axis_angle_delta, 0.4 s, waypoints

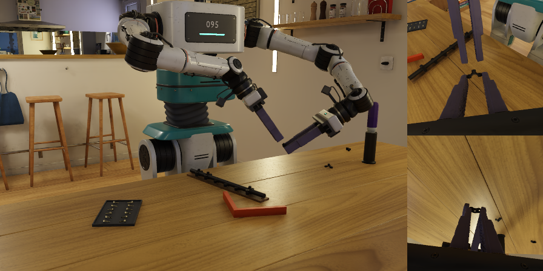R 387 93 134, 34 48 -81, -85 52 -5, 16. L 407 121 98, -47 -66 -59, -82 57 1, 29. Base. Camera 1261 -707 379, -84 51 -20, 52 86 0

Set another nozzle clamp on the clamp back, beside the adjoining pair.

right position: 0.7 1.1 -1.6; rotation: 0.64 -0.76 -0.11 0.2
left position: 0.0 0.1 0.0; rotation: 0.42 -0.74 0.53 0.2; gripper: 0.1
base: 0.0 0.0 0.0
